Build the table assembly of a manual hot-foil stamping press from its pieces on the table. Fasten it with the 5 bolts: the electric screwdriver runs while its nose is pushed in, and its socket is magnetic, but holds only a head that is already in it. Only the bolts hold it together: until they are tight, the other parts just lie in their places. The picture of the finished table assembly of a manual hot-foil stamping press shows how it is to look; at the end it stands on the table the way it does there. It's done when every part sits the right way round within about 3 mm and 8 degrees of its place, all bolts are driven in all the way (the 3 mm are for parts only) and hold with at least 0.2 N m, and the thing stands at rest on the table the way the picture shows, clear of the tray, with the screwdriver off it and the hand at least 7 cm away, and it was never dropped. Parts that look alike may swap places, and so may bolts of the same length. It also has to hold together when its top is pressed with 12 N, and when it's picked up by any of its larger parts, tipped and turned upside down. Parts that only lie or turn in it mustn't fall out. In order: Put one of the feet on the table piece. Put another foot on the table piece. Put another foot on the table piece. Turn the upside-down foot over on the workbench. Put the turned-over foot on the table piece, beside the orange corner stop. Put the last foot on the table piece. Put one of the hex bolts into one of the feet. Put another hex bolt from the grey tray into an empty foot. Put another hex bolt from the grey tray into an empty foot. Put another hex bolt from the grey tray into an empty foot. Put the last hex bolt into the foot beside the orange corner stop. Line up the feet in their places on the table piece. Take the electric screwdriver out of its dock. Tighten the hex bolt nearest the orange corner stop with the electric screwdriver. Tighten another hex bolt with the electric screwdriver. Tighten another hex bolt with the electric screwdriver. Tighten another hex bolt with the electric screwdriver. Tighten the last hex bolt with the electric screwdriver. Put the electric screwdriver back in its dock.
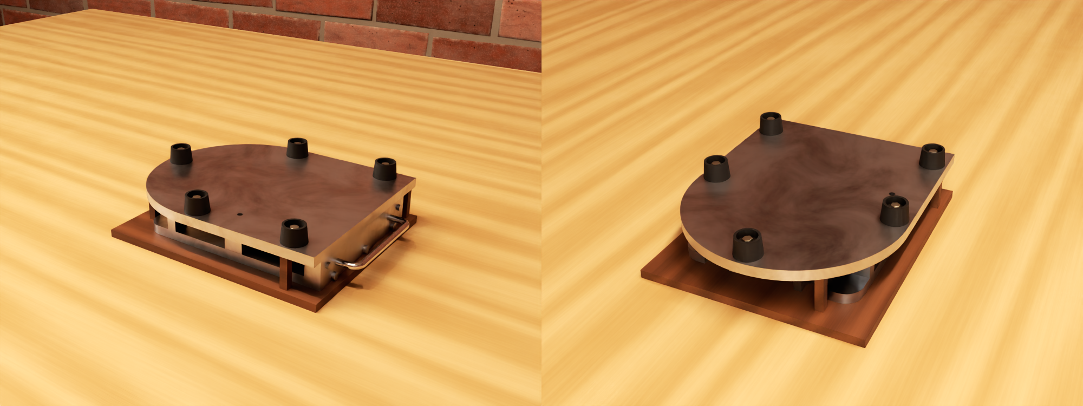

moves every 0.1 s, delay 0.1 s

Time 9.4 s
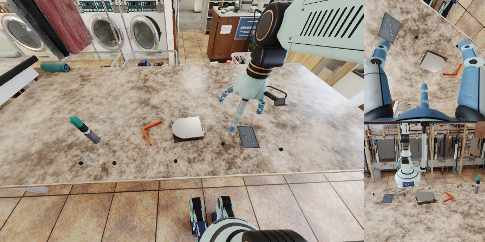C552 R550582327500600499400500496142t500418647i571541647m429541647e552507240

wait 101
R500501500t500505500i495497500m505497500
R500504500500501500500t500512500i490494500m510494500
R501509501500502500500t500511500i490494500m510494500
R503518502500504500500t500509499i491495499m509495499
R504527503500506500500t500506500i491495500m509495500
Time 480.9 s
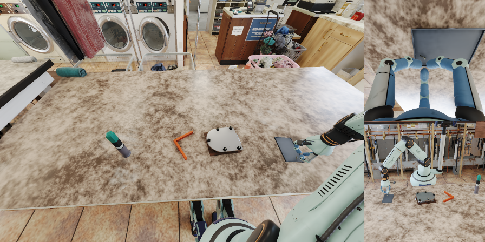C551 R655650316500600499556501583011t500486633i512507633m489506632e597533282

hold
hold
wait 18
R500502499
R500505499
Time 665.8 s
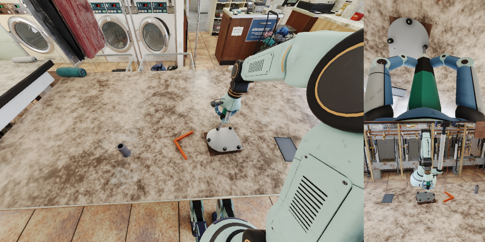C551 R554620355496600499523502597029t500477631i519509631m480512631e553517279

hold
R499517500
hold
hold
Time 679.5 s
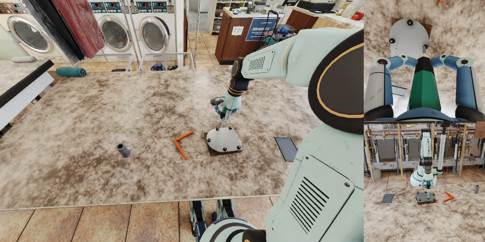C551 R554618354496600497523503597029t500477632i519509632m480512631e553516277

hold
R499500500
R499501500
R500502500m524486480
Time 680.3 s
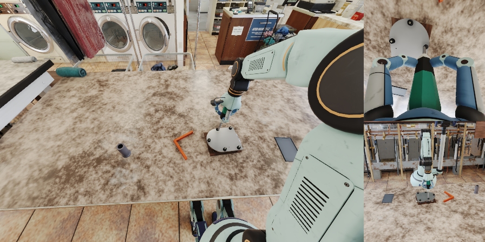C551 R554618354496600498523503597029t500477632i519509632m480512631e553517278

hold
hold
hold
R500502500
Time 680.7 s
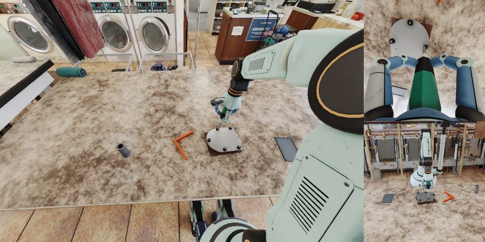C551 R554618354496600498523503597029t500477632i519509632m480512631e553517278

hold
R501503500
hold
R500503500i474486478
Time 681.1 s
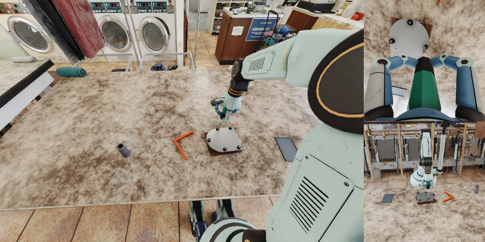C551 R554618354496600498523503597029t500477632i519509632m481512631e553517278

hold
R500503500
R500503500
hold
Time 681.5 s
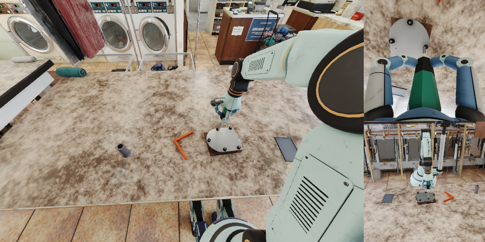C551 R554619354496600498523503597029t500477632i519509632m481512631e553517278

hold
hold
hold
hold
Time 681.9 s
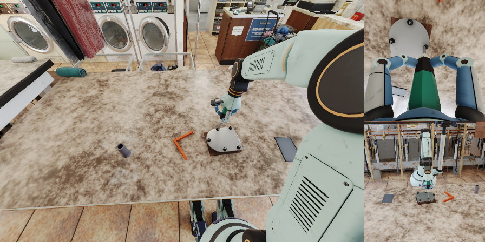C551 R554619354496600498523503597029t500477632i519509632m481512631e553517278

hold
hold
R500503500
hold
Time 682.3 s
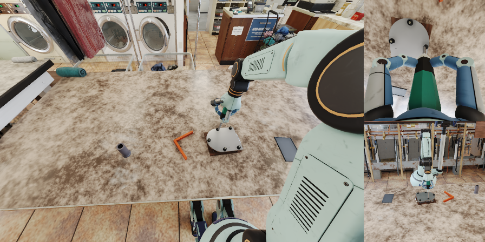C551 R554619354496600498523503597029t500477632i519509632m481512631e553517278

hold
R500503500
hold
hold
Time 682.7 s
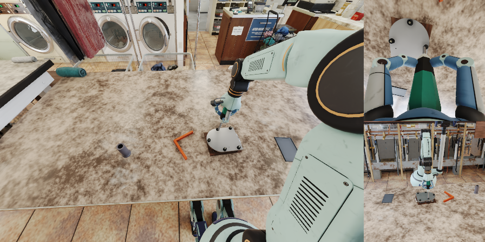C551 R554619354496600498523503597029t500477632i519509632m481512631e553517278

hold
R500504500
hold
hold
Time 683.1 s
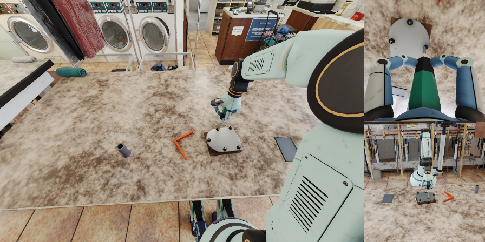C551 R554619354496600498523503597029t500477632i519509632m481512631e553517278

hold
hold
R500504499
Rm524486481
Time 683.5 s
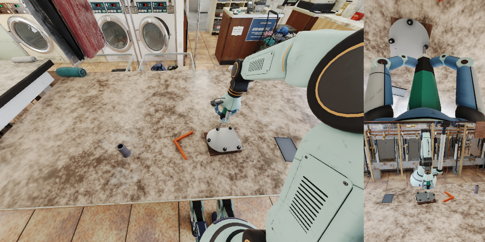C551 R554619354496600498523503597029t500477632i519509632m481512631e553517278

hold
R501503500
R501503501
hold
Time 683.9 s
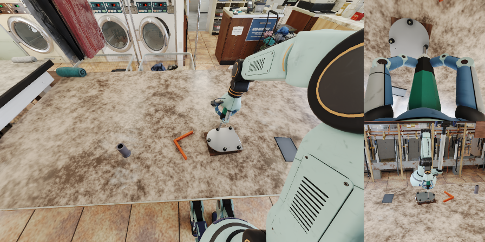C551 R554619354496600498523503597029t500477632i519509632m481512631e553517278

hold
hold
hold
hold
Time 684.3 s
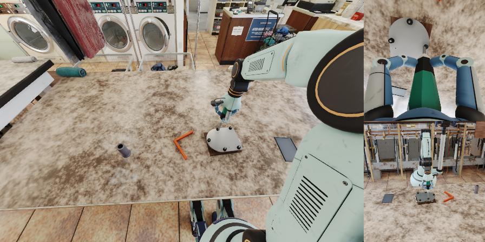C551 R554619355496600498523503597029t500477632i519509632m481512631e553517278

hold
hold
hold
hold
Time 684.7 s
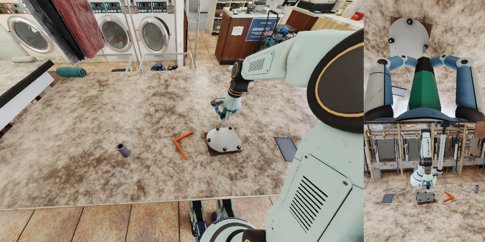C551 R554619355496600498523503597029t500477632i519509632m481512631e553517278

hold
hold
hold
hold
hold
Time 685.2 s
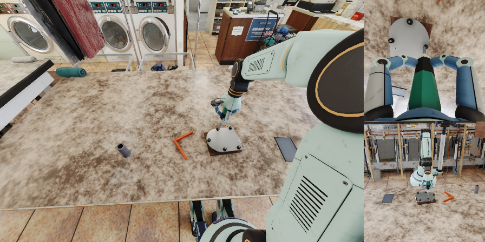C551 R554619355496600498523503597029t500477632i519509632m481512631e553517278

hold
hold
R499503499
hold
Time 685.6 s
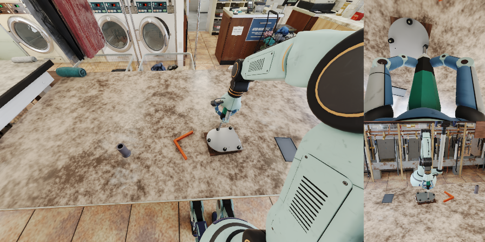C551 R554619355496600498523503597029t500477632i519509632m481512631e553517278

R498503499i474487478
hold
R500503498
R501503498
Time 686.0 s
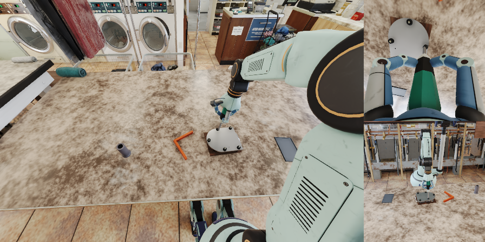C551 R554619354497600498523502597029t500477632i519509632m481512631e553517278

R501503499
R501503500
R500503500
R499503501
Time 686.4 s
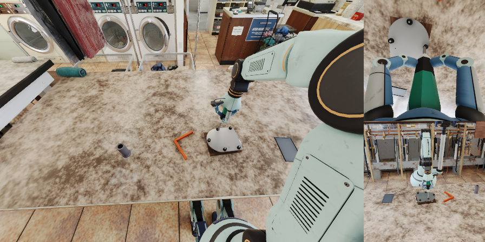C551 R554619354496600498523502597029t500477632i519509632m481512631e553517278

hold
R499503500
R499503499
hold
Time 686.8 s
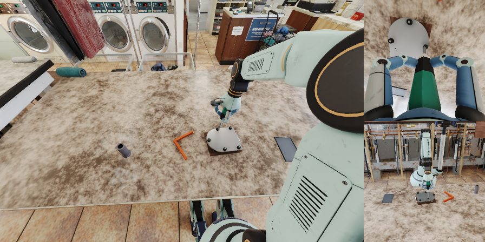C551 R554619355496600498523503597029t500477632i519509632m481512631e553517278

hold
hold
hold
hold
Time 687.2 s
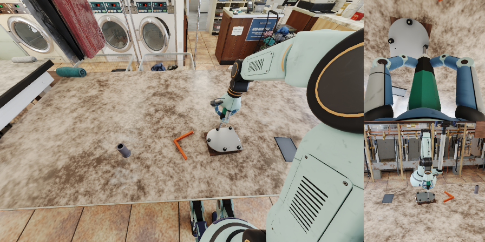C551 R554619355496600498523503597029t500477632i519509632m481512631e553517278

hold
R500506499
R500509499
R500511499
R500513500m523486481
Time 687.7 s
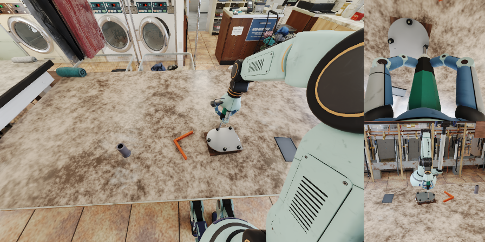C551 R554620355496600499523502597029t500477632i519509632m481512631e553517278

R500516500i474487479
R500517500
R500518499
hold
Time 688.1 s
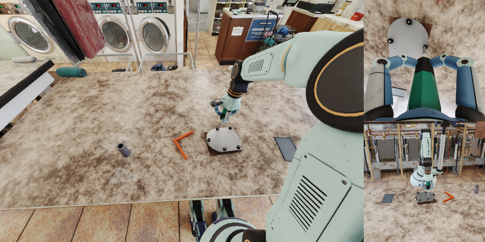C551 R554620355496600499523502597029t500477631i519509631m481512631e553517279

hold
hold
hold
hold
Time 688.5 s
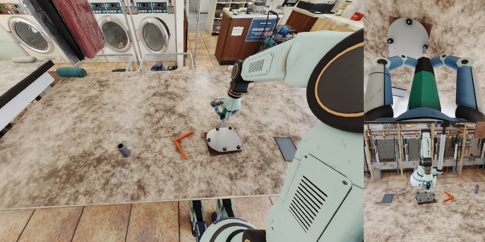C551 R554620355496600499523502597029t500477631i519509631m481512631e553517279

hold
hold
hold
hold
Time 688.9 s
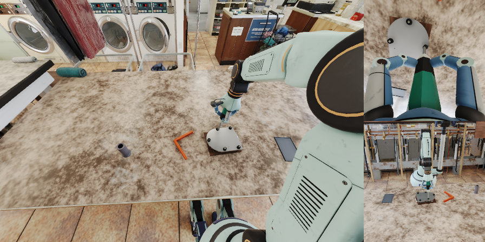C551 R554620355496600499523502597029t500477631i519509631m481512631e553517279

hold
hold
hold
hold
